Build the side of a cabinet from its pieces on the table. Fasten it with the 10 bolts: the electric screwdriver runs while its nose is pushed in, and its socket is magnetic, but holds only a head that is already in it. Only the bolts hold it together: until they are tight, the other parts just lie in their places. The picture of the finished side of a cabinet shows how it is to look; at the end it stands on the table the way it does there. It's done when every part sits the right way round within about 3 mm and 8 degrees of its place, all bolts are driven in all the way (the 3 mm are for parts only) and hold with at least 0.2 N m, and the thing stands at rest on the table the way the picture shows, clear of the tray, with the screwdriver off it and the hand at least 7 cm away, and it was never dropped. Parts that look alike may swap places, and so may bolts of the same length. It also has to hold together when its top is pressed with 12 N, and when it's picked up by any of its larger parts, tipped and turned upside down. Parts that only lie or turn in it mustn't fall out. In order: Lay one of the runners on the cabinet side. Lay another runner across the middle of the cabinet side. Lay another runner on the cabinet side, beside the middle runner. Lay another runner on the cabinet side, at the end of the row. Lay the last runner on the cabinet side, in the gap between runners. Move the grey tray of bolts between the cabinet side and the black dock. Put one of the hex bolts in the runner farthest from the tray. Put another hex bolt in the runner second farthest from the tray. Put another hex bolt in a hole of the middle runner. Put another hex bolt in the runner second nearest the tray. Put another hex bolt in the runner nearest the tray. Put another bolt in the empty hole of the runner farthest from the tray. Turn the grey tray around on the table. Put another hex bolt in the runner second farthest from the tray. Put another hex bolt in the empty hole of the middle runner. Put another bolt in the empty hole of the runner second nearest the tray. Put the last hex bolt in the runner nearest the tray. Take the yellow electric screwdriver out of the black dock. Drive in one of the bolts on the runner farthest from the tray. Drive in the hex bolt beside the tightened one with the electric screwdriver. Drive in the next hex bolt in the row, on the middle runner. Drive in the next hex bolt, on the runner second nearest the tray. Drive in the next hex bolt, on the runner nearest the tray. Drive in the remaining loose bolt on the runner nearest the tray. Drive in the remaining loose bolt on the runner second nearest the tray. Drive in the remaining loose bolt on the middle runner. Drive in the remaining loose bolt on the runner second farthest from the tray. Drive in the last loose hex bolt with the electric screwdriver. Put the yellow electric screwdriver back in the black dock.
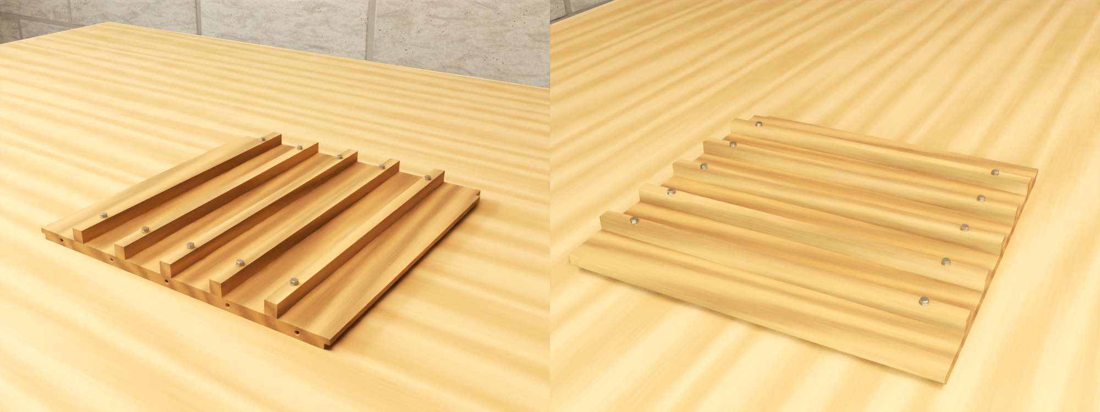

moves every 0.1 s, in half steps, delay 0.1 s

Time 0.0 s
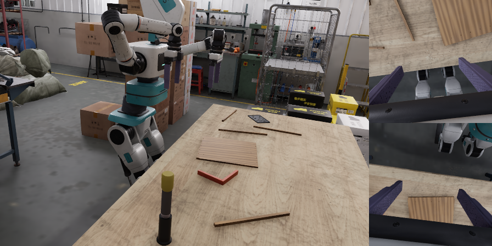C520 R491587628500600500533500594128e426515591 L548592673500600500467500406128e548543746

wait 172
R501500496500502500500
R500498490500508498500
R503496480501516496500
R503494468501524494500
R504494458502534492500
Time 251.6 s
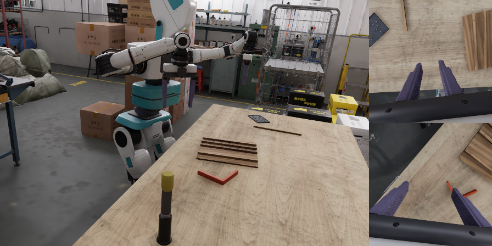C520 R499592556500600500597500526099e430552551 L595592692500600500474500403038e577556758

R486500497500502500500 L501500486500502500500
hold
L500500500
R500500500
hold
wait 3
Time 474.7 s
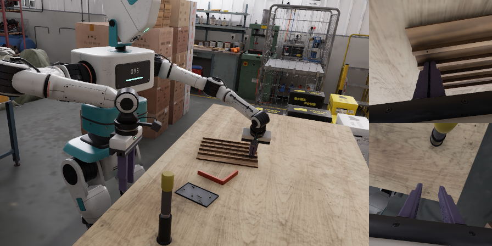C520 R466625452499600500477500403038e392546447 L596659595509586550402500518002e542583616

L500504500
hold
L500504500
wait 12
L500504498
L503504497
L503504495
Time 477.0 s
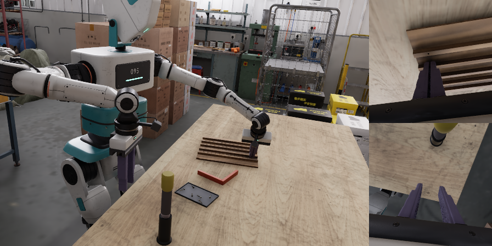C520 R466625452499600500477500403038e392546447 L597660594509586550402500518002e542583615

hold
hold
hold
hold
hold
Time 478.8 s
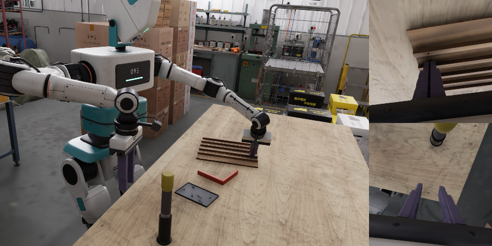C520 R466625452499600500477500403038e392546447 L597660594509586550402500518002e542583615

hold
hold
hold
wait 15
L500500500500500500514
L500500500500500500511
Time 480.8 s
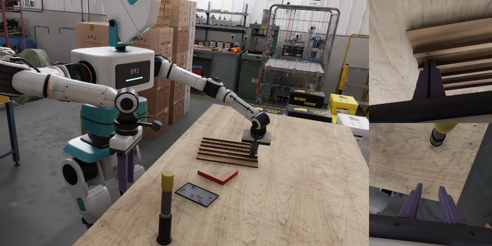C520 R466625452499600500477500403038e392546447 L597660594509586550402500518002e542583615

hold
hold
hold
hold
hold
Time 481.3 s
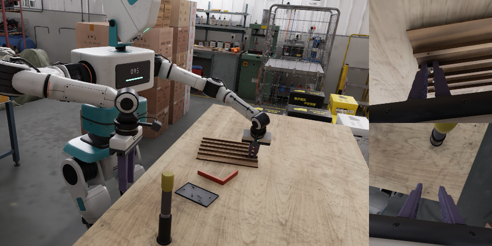C520 R466625452499600500477500403038e392546447 L597660594509586550402500518013e542583615

hold
hold
hold
hold
hold
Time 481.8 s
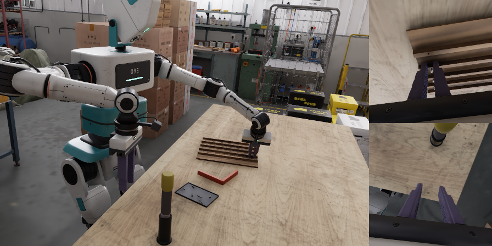C520 R466625452499600500477500403038e392546447 L597660594509586550402500518013e542583615

hold
hold
hold
hold
hold
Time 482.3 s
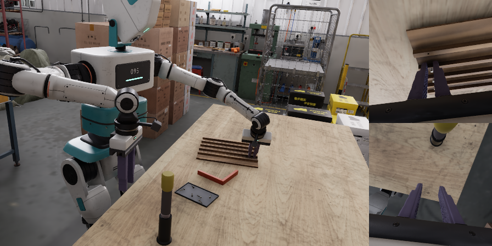C520 R466625452499600500477500403038e392546447 L597660594509586550402500518013e542583615

hold
hold
hold
hold
hold
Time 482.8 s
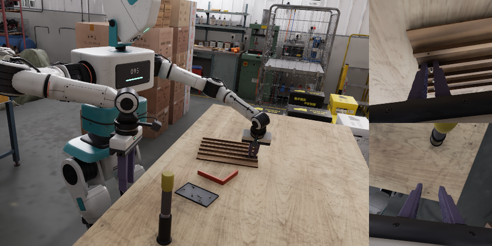C520 R466625452499600500477500403038e392546447 L597660594509586550402500518013e542583615

hold
hold
hold
hold
hold
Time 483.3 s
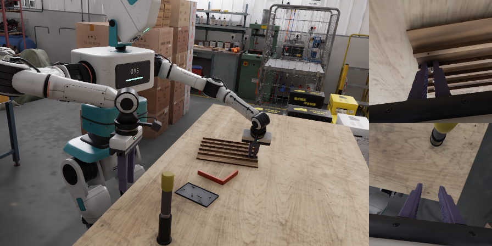C520 R466625452499600500477500403038e392546447 L597660594509586550402500518013e542583615

hold
hold
hold
hold
hold
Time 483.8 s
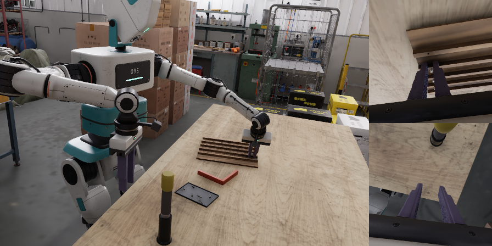C520 R466625452499600500477500403038e392546447 L597660594509586550402500518013e542583615

hold
hold
hold
hold
hold
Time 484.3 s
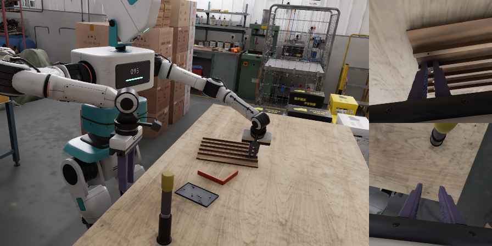C520 R466625452499600500477500403038e392546447 L597660594509586550402500518013e542583615

hold
hold
hold
hold
hold
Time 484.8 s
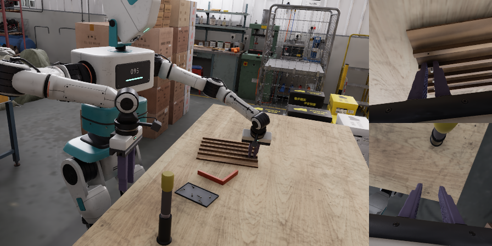C520 R466625452499600500477500403038e392546447 L597660594509586550402500518013e542583615

hold
hold
hold
hold
hold
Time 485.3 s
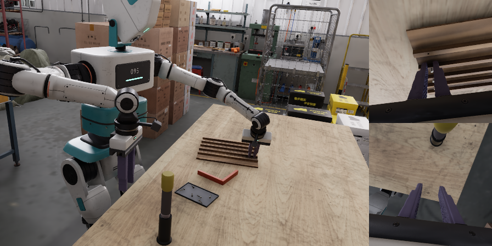C520 R466625452499600500477500403038e392546447 L597660594509586550402500518013e542583615

hold
hold
L500498500
L501490496
L498480491
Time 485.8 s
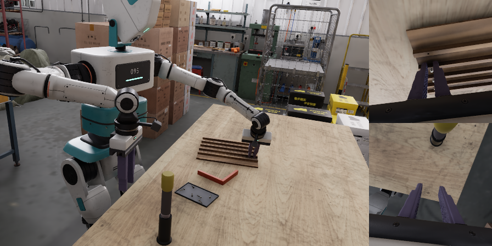C520 R466625452499600500477500403038e392546447 L597660594509586550402500518013e542583615

L493472484498502500500
L487468478495502503500
L477470468492504508500e506480508
L465478457487508511500
L450486449482512516500
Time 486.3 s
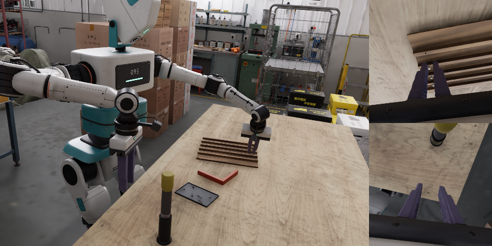C520 R466625452499600500477500403038e392546447 L593653588507589545402497521013e543579616

L439490443477514519500
L434496440475514521500
L432500439474514523500
L431500435474514523500
L431498435474514523500
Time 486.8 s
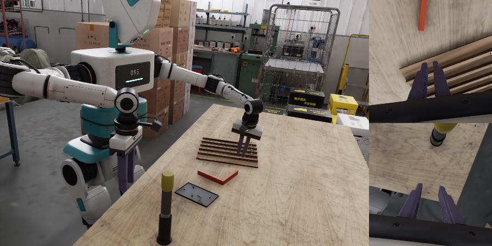C520 R466625452499600500477500403038e392547447 L576651571495597524408486536013e543580621

L427498436474516523500e496508501
L426496438474516523500
L428498436474514523500
L428500436474514523500
L428500436475516521500
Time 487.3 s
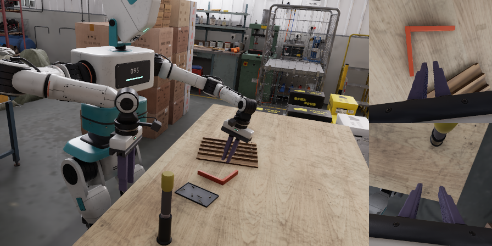C520 R466625452499600500477500403038e392545447 L556650554476597502418479553013e542583621

L426500438475516521500
L428500438474514523500
L428500438474514523500e493524486
L428500438475514521500
L430500439475514521500
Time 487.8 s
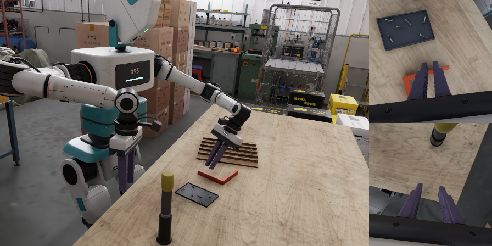C520 R466625452499600500477500403038e392546447 L536650537457589485431478569013e540590618

L430500439474516523500
L431502441474516523500
L433502442475514521500
L439506445475512519495
L449514453480510516500
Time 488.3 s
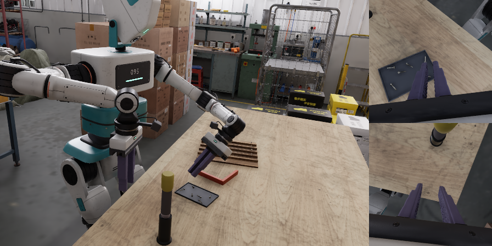C520 R466625452499600500477500403038e392546447 L517650520437573473446484583013e535599610

L461522464485508513500
L474530478490506508500
L486534489495502503500e489510487
L495532497498500501500
L500522500
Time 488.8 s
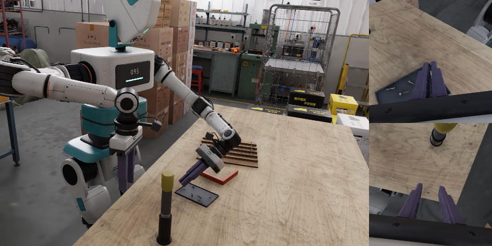C520 R466625452499600500477500403038e392546447 L509658513429564470452488587006e529605603

L500512500
L500504500
hold
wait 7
L500502500
L502506500
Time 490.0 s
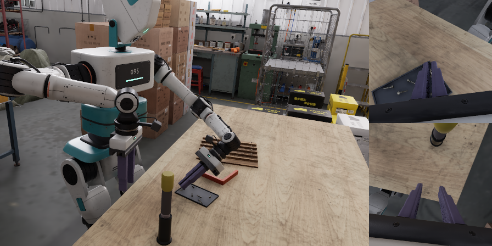C520 R466625452499600500477500403038e392546447 L509660513429564470452489587006e528606602

L500510500
L500510500
L500508500
hold
hold
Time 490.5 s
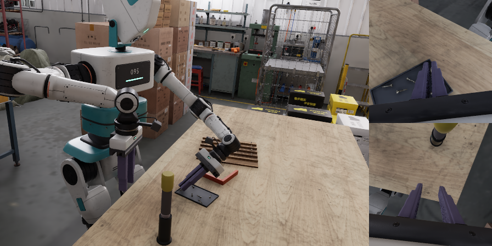C520 R466625452499600500477500403038e392546447 L509662513429564470452489587006e528607602

L500500498
L501500496
L501500496
L501500496
L501500496
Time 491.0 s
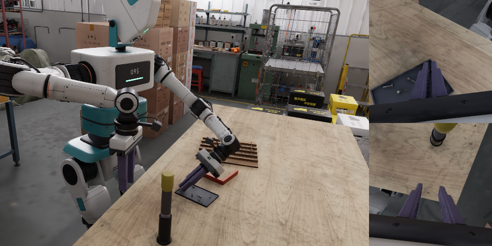C520 R466625452499600500477500403038e392546447 L510662512429564470452489587006e528606601

L503500497
L503500497497500497500
L500500498491500494500
L500502502487500493500
L499502504487500493500
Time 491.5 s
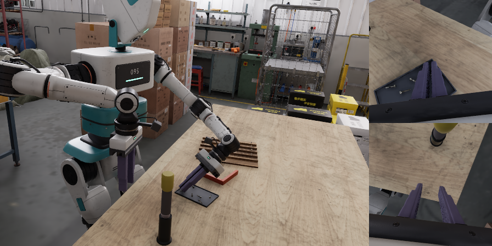C520 R466625452499600500477500403038e392546447 L510662512431564467452494588006e528607602

L500500502491500496500
L500502500
L500504500
L498504500
L500506500
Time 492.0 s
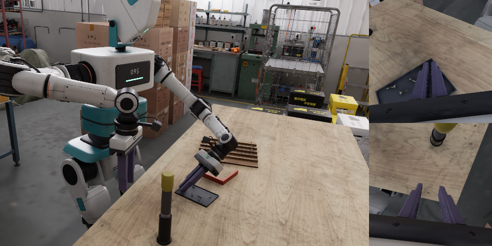C520 R466625452499600500477500403038e392546447 L510663512433564463452500588006e528609606

L500508500
L500500500500500500500
hold
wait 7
L501502502
L501502502500500498494
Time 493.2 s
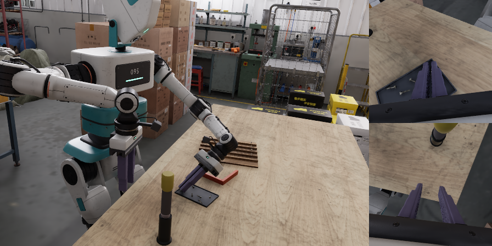C520 R466625452499600500477500403038e392546447 L510663512432564463452500588006e528609606

hold
hold
hold
hold
hold
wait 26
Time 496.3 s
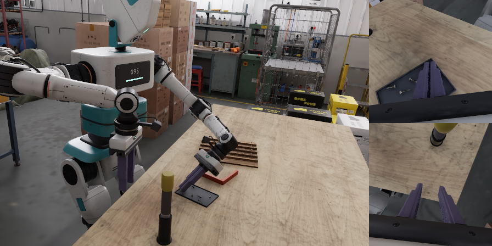C520 R466625452499600500477500403038e392546447 L510663512433564463452500588002e528609606

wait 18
L501494502502500500500
L505480503502498499500
L514468509505496495500
L526464520510494492500
L542472532517490490500
L557480540522486487500
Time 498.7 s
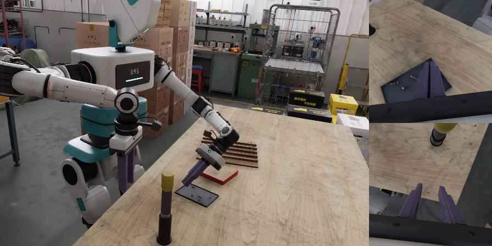C520 R466625452499600500477500403038e392546447 L513657515437569464450498586002e531606609

L563488545524486483500
L565492548527484482500
L564494550527484482500
L566494550527484482500e521460515
L566494550527484480500
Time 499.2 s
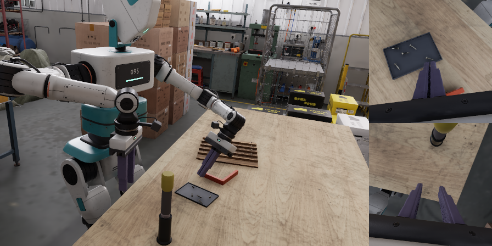C520 R466625452499600500477500403038e392546447 L530653527453584474436488576002e537597616

L566494550527484480500
L568496551527484482500
L568496551527484482500
L566496552527484480500
L564494552527484480500
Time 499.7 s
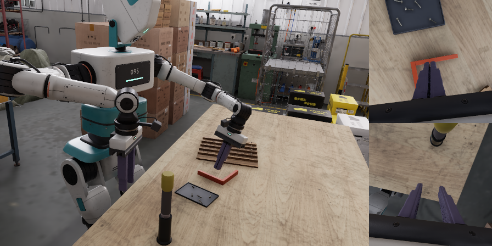C520 R466625452499600500477500403038e392546447 L547652540471595489424484563002e541588618

L564494554527484482500
L564494552525484481500
L564494552527484480500
L564496552527484480500
L566498552527484480500
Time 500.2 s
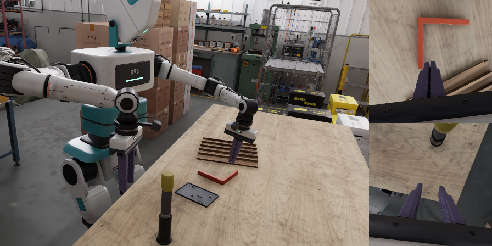C520 R466625452499600500477500403038e392546447 L566650556490599513411485544002e542583616

L569500555527484480500e503480478
L569498555525484479500
L566496552525484479500
L559498548525486481500
L552504543522488485500
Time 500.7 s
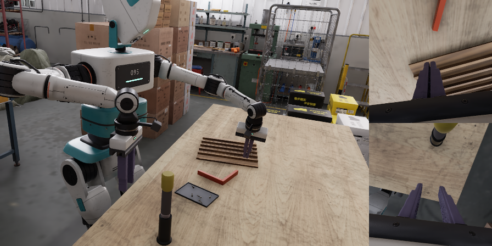C520 R466625452499600500477500403038e392547447 L585650571504593537404494526002e543579610

L540514532517492488500
L526524520510494490500
L512528511505498495500
L505526503502500499500
L500516500
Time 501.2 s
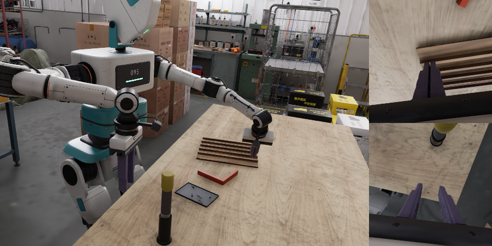C520 R466625452499600500477500403038e392547447 L594654579509586550402500518002e540581602

hold
L500500500
hold
hold
hold
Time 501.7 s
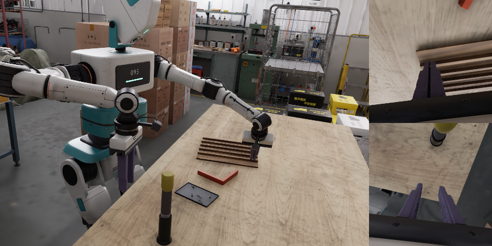C520 R466625452499600500477500403038e392547447 L594656579509586550402500518002e540582601

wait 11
L501502504
L501504513500498498500
L502508517
L502510517
L501510513
L499510504
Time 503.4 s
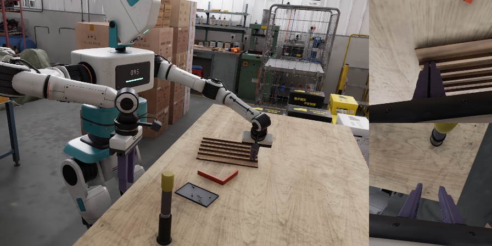C520 R466625452499600500477500403038e392547447 L594657582510586550402501518002e540582604

hold
L500502500
hold
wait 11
L500502502500500502500
L500504502
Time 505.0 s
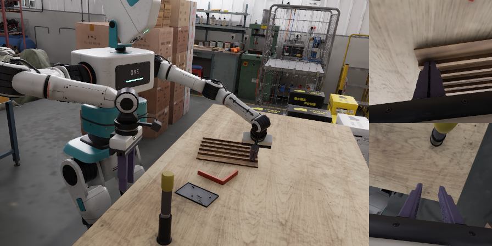C520 R466625452499600500477500403038e392547447 L594659582510586550402501518002e540583604

hold
hold
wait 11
L500502500
L500504500
L498504500
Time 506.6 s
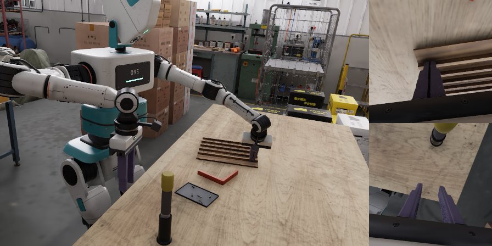C520 R466625452499600500477500403038e392547447 L594659583509586550402500517002e540583604

L498504500
L498504501
hold
hold
L498502500500498502500
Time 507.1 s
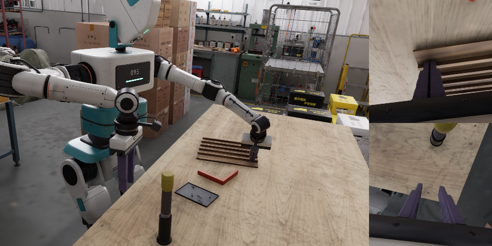C520 R466625452499600500477500403038e392547447 L594660583509586550402500518002e540584604

hold
hold
hold
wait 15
L498500500500500500514
L498500500500500500511
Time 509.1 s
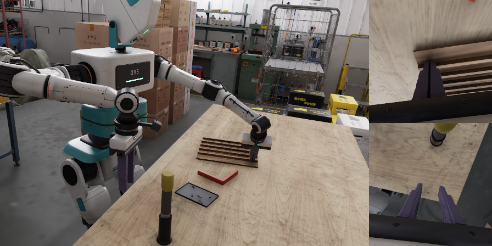C520 R466625452499600500477500403038e392547447 L594660583509586550401500517002e540584603

hold
hold
hold
hold
hold
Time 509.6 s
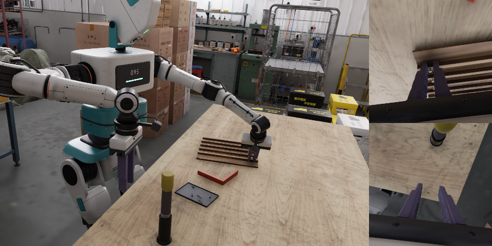C520 R466625452499600500477500403038e392547447 L594660583509586550401500517013e540584604

hold
hold
hold
hold
hold
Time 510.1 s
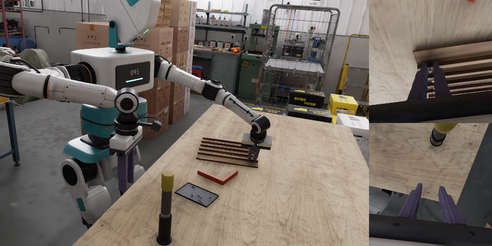C520 R466625452499600500477500403038e392547447 L594660583509586550401500517013e540584604

hold
hold
hold
hold
hold
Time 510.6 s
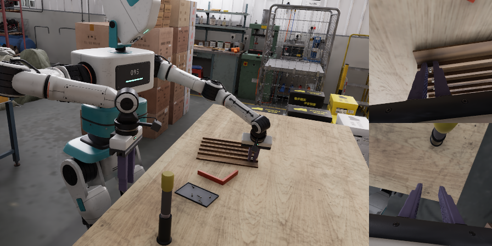C520 R466625452499600500477500403038e392547447 L594660583509586550401500517013e540584604

hold
hold
hold
hold
hold
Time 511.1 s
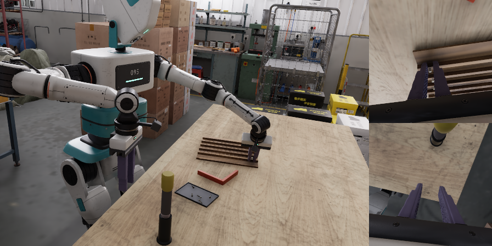C520 R466625452499600500477500403038e392547447 L594660583509586550401500517013e540584604

hold
hold
hold
hold
hold
